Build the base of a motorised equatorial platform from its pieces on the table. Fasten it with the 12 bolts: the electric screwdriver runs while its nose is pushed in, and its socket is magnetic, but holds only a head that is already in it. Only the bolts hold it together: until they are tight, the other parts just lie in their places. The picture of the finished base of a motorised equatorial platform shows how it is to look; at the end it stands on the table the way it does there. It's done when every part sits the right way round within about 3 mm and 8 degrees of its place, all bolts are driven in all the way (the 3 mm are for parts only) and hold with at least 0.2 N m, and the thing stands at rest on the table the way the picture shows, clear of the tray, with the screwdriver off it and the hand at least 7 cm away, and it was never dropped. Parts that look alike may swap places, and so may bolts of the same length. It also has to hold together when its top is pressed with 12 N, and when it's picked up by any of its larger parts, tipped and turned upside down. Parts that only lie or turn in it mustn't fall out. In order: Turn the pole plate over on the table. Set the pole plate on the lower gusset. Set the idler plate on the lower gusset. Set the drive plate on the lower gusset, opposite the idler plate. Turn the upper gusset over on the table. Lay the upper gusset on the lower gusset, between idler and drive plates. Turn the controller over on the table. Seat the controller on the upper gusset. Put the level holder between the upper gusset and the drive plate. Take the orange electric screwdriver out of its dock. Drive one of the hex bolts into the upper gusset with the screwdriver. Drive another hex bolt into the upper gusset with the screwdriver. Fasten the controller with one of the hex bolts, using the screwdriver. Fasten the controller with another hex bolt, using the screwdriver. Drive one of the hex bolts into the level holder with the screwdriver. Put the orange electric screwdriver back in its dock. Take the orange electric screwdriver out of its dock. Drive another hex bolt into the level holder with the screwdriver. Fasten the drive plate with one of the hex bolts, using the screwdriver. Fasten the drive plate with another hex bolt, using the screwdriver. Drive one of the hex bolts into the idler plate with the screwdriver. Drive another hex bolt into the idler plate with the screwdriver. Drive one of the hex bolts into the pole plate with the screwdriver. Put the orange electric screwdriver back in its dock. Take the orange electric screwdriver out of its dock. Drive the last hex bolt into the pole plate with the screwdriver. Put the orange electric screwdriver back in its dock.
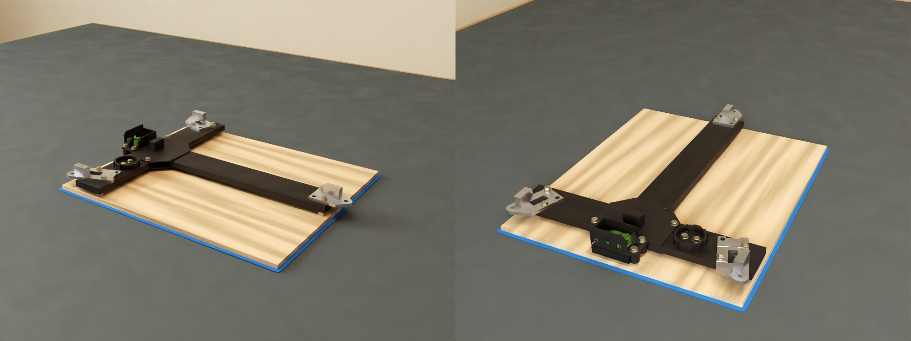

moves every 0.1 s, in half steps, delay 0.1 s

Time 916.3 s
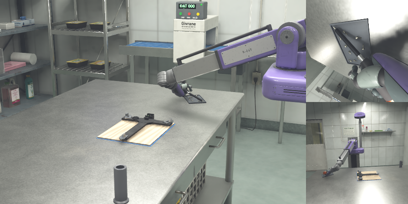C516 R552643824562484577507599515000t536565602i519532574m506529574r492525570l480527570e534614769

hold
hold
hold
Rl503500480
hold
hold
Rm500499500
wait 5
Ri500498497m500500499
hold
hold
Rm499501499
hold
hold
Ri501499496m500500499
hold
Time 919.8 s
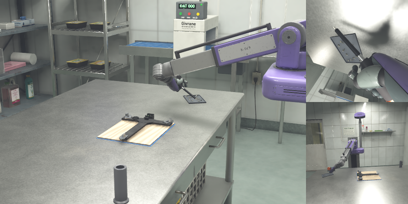C516 R544632808568488572492597523000t536565602i519532574m506529574r492525570l480527570e529602754

R468472413511510528500r500503483
R468472413513510527500m500500499
R466474414512510525500l503501481
R465476413510510526500
R464476411511510528500
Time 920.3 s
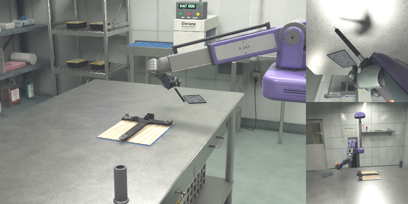C516 R535625784575498566472589535000t536565602i519532574m506528574r492525570l480527570e524593734

R465476408513510527500
R465476408512510525500m500501499
R468478409510510526500
R468482409510510526500i500498497
R468486409513510527500
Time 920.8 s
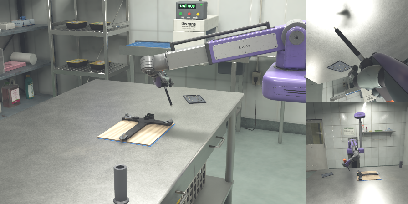C516 R525620759580509560456576548000t536565602i519532574m506529574r492525570l480527570e520585712

R470490408513510527500
R470494410510510526500l503500481
R474508422508508523500
R480522439507506519500
R490530465503504512500i501499496m500500499
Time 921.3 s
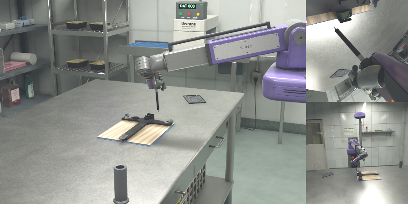C516 R517619735580521555444558559000t536565602i519531574m506529574r492525570l480527570e516583691

R496528486
R501516497499502503500
hold
R503498501
hold
